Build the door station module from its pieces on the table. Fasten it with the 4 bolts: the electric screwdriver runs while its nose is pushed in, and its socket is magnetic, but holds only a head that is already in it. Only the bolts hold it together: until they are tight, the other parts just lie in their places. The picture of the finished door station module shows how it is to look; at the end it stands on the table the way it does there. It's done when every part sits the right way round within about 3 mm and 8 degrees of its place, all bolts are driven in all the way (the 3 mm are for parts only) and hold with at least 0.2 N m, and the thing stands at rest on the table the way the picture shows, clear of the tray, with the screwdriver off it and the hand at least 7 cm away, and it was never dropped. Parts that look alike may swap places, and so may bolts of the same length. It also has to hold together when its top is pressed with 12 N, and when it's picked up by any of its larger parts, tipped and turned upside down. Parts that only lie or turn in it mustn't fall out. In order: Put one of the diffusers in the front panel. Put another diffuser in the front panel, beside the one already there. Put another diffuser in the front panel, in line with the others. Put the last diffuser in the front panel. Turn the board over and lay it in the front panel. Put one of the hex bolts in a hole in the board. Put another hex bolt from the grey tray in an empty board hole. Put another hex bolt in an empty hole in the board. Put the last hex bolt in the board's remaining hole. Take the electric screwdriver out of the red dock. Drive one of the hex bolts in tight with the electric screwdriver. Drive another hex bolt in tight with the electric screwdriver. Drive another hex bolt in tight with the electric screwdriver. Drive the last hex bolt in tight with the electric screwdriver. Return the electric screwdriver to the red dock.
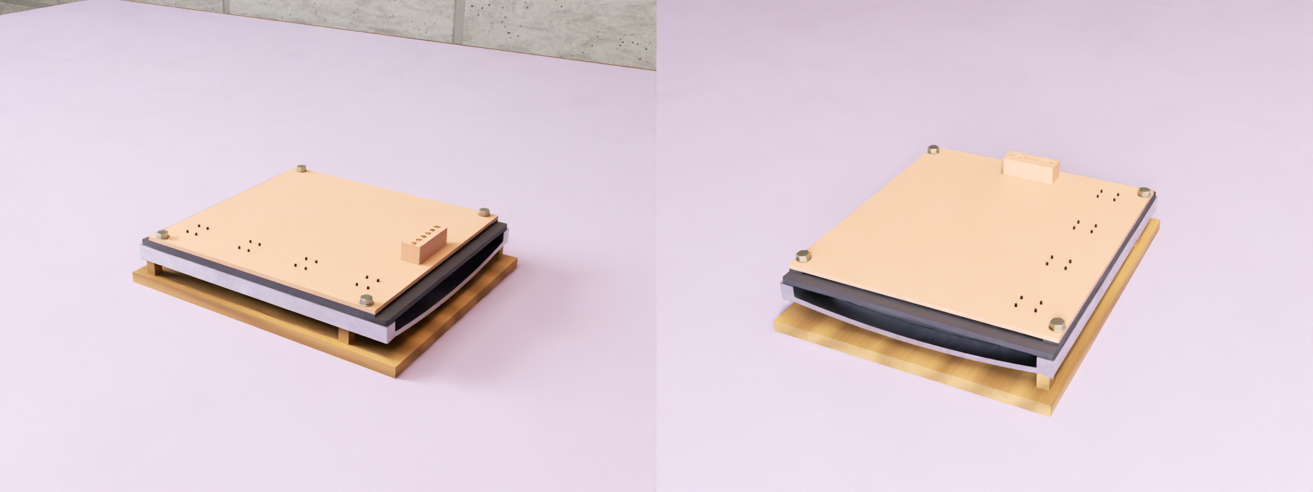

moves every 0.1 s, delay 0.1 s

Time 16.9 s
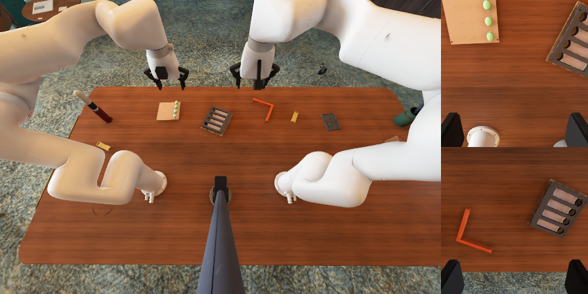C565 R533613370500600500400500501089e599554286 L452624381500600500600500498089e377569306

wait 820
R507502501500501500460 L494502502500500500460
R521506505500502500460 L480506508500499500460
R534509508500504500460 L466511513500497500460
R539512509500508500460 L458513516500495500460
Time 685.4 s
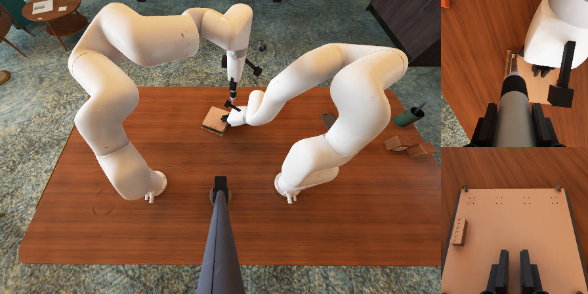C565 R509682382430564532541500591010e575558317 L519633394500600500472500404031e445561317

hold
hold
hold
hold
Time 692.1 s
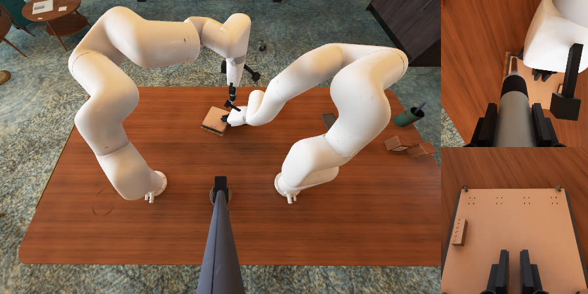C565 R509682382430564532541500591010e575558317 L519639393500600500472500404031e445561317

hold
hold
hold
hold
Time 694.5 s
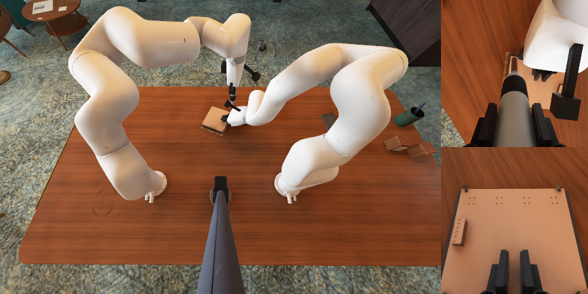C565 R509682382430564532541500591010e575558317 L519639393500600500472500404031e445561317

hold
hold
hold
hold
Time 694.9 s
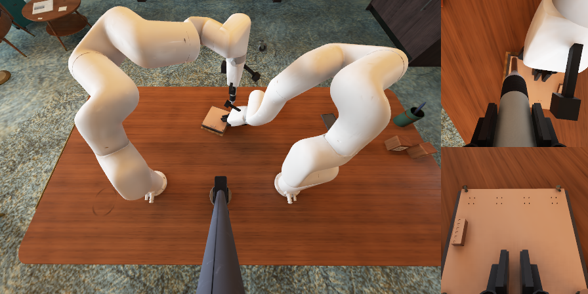C565 R509682382430564532541500591010e575558317 L519639393500600500472500404031e445561317

hold
hold
hold
hold
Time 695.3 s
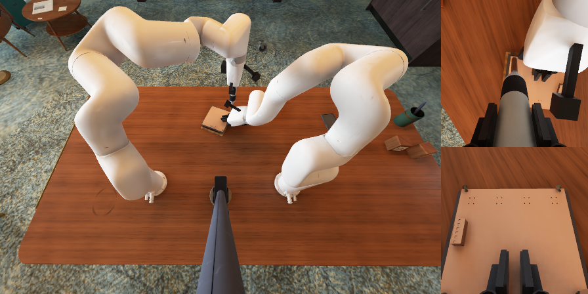C565 R509682382430564532541500591010e575558317 L519639393500600500472500404031e445561317

hold
hold
hold
hold
hold
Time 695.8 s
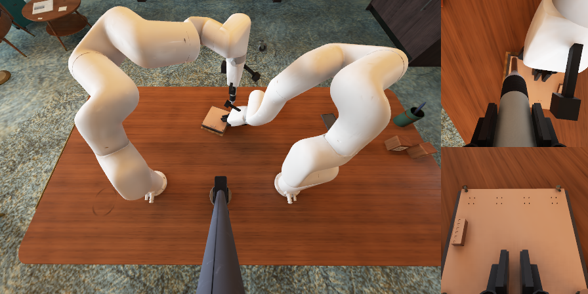C565 R509682382430564532541500591010e575558317 L519639393500600500472500404031e445561317

hold
hold
L500495500
L501489500
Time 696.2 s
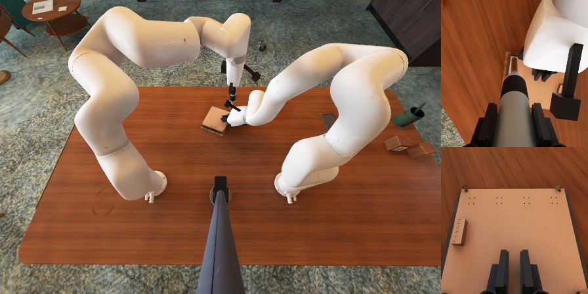C565 R509682382430564532541500591010e575558317 L519639393500600500472500404031e445561317

L501485501
L501485501
L500490501499500501500
hold
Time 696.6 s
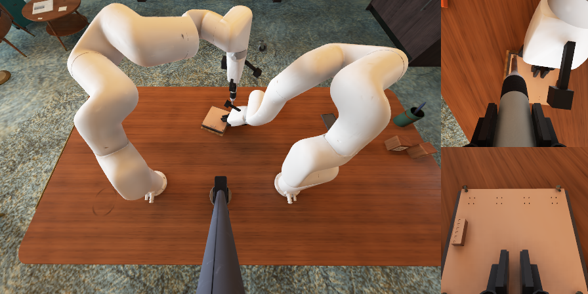C565 R509682382430564532541500591010e575558317 L519633393500600500472500404031e445561317

hold
hold
hold
hold
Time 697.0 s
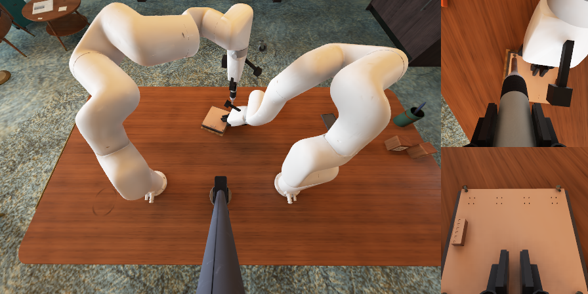C565 R509682382430564532541500591010e575558317 L519633393499600499472499404031e445561317

hold
hold
hold
hold
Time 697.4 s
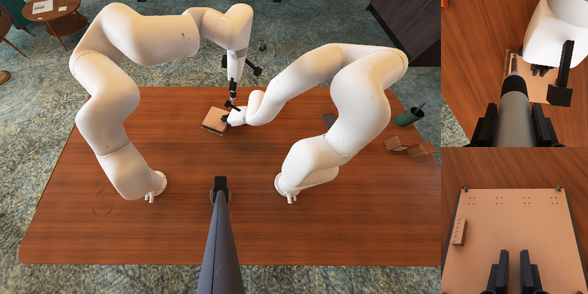C565 R509682382430564532541500591010e575558317 L519633393499600500472499404031e445561317

hold
hold
hold
hold
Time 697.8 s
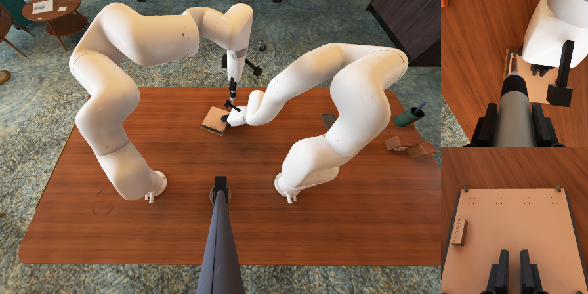C565 R509682382430564532541500591010e575558317 L519633393499600500472499404031e445561317

hold
hold
hold
hold
hold
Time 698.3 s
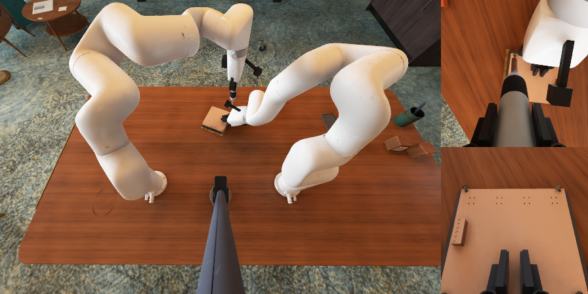C565 R509682382430564532541500591010e575558317 L519633393499600500472499404031e445561317

hold
hold
hold
hold
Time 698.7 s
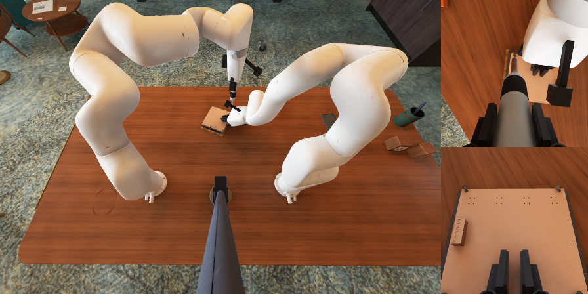C565 R509682382430564532541500591010e575558317 L519633393499600500472499404031e445561317

hold
hold
hold
hold
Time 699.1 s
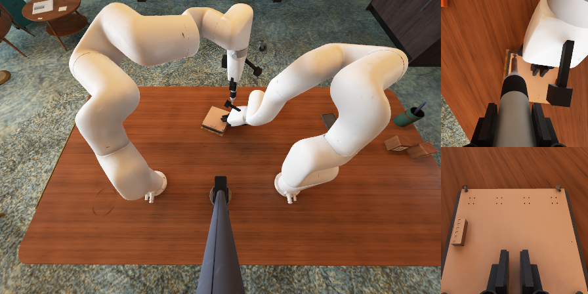C565 R509682382430564532541500591010e575558317 L519633393499600500472499404031e445561317

hold
hold
hold
hold
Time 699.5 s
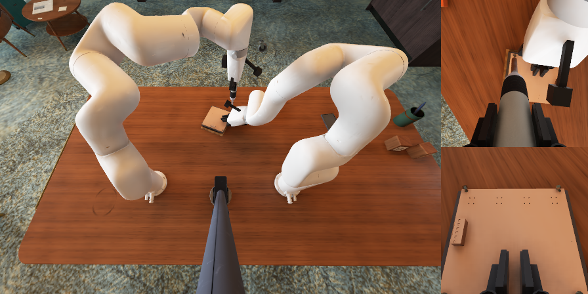C565 R509682382430564532541500591010e575558317 L519633393499600500472499404031e445561317

hold
hold
hold
hold
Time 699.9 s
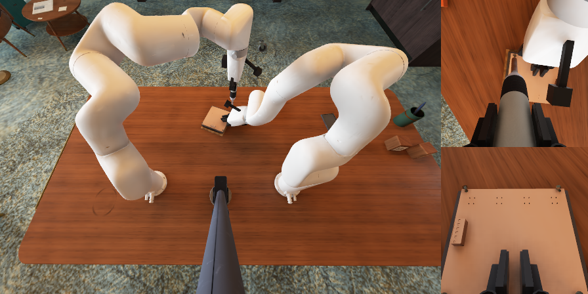C565 R509682382430564532541500591010e575558317 L519633393499600500472499404031e445561317

hold
hold
hold
hold
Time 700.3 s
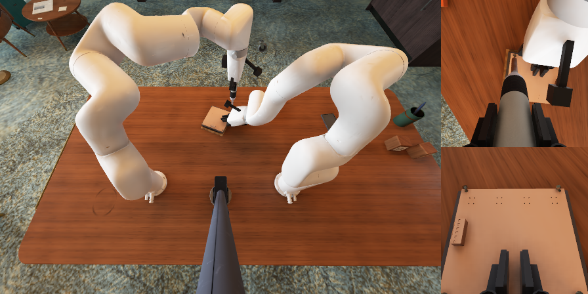C565 R509682382430564532541500591010e575558317 L519633393499600500472499404031e445561317

hold
hold
hold
hold
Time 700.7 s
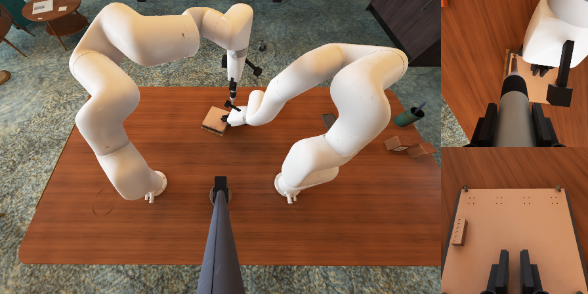C565 R509682382430564532541500591010e575558317 L519633393499600500472499404031e445561317

hold
hold
hold
hold
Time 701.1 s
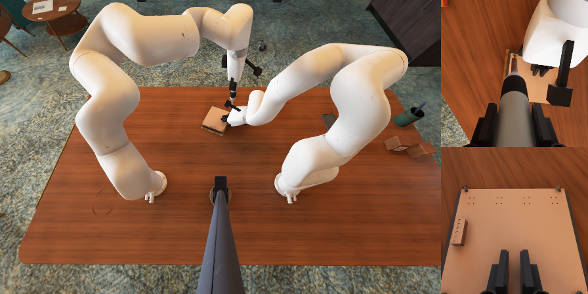C565 R509682382430564532541500591010e575558317 L519633393499600500472499404031e445561317

hold
hold
hold
hold
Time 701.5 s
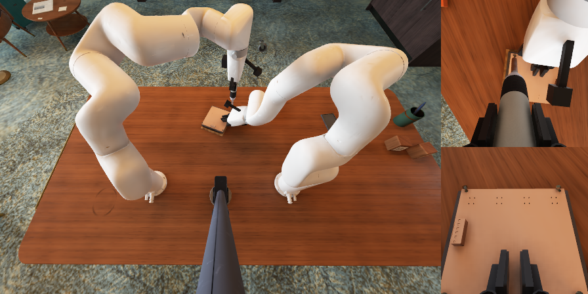C565 R509682382430564532541500591010e575558317 L519633393499600500472499404031e445561317

hold
hold
hold
hold
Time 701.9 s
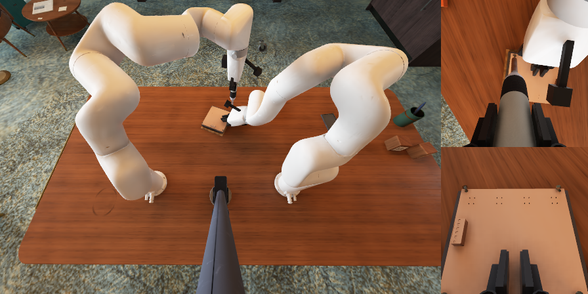C565 R509682382430564532541500591010e575558317 L519633393499600500472499404031e445561317

hold
hold
hold
hold
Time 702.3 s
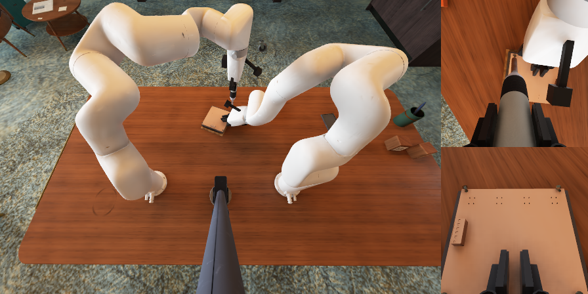C565 R509682382430564532541500591010e575558317 L519633393499600500472499404031e445561317

hold
hold
hold
hold
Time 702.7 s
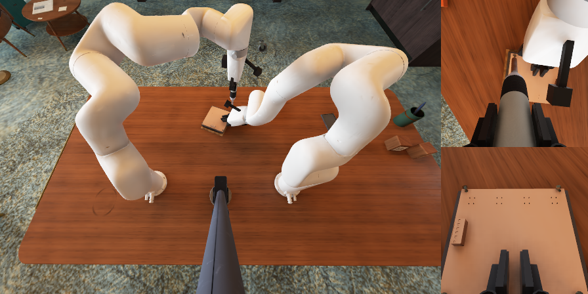C565 R509682382430564532541500591010e575558317 L519633393499600500472499404031e445561317

hold
hold
hold
hold
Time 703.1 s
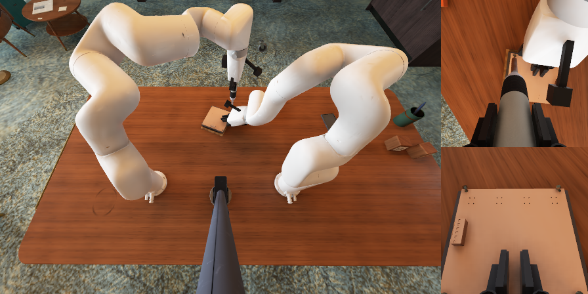C565 R509682382430564532541500591010e575558317 L519633393499600500472499404031e445561317

hold
hold
hold
hold
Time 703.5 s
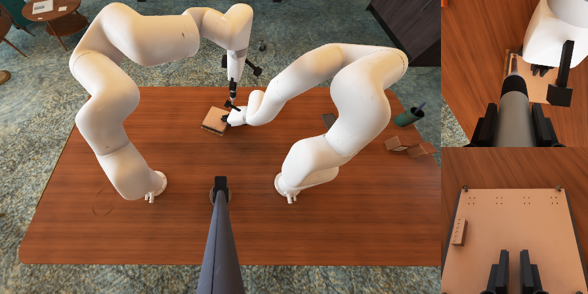C565 R509682382430564532541500591010e575558317 L519633393499600500472499404031e445561317

hold
hold
hold
hold
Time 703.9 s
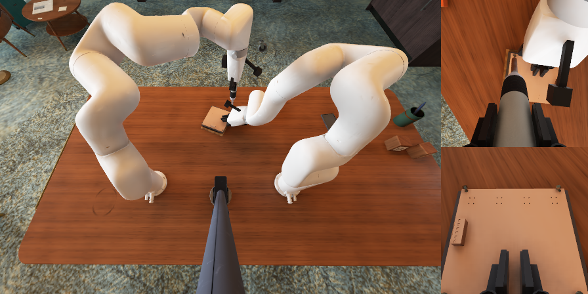C565 R509682382430564532541500591010e575558317 L519633393499600500472499404031e445561317

hold
hold
hold
hold
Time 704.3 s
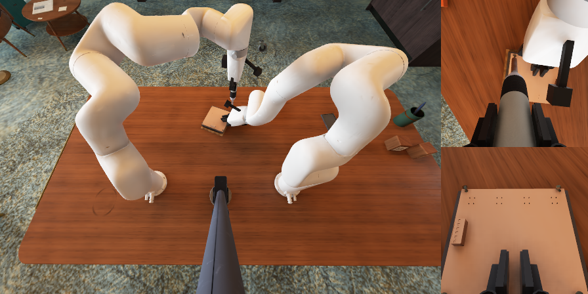C565 R509682382430564532541500591010e575558317 L519633393499600500472499404031e445561317

hold
hold
hold
hold
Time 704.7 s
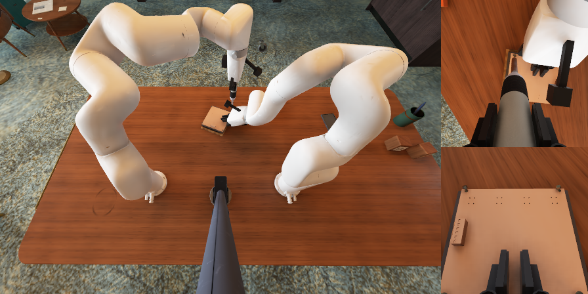C565 R509682382430564532541500591010e575558317 L519633393499600500472499404031e445561317

hold
hold
hold
hold
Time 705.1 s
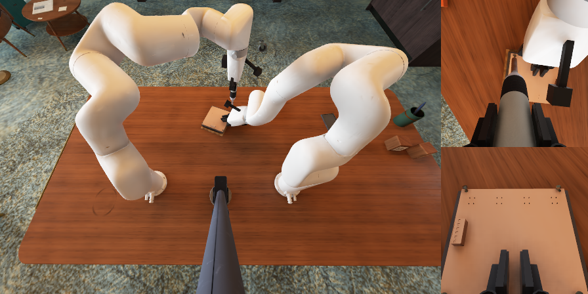C565 R509682382430564532541500591010e575558317 L519633393499600500472499404031e445561317

hold
hold
hold
hold
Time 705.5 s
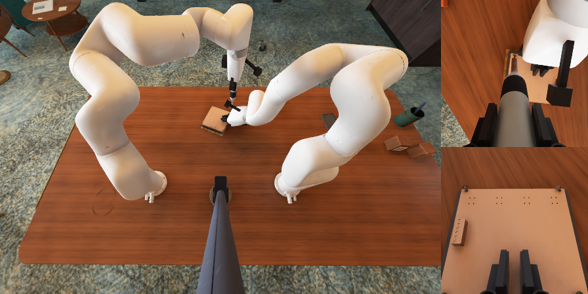C565 R509682382430564532541500591010e575558317 L519633393499600500472499404031e445561317

hold
hold
hold
hold
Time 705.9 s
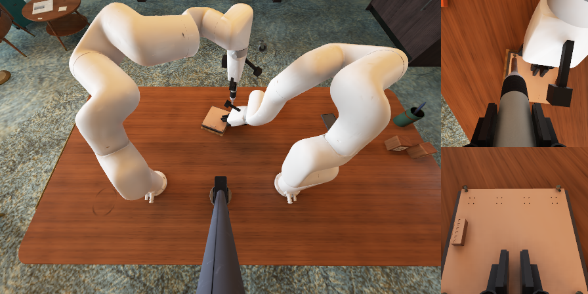C565 R509682382430564532541500591010e575558317 L519633393499600500472499404031e445561317

hold
hold
hold
hold
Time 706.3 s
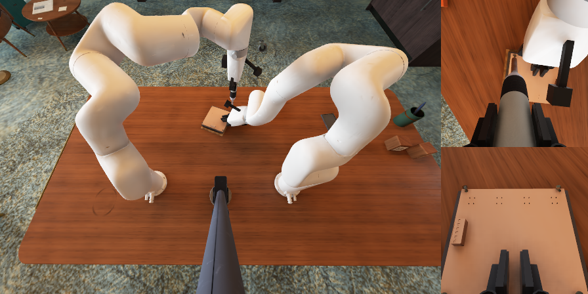C565 R509682382430564532541500591010e575558317 L519633393499600500472499404031e445561317

hold
hold
hold
hold
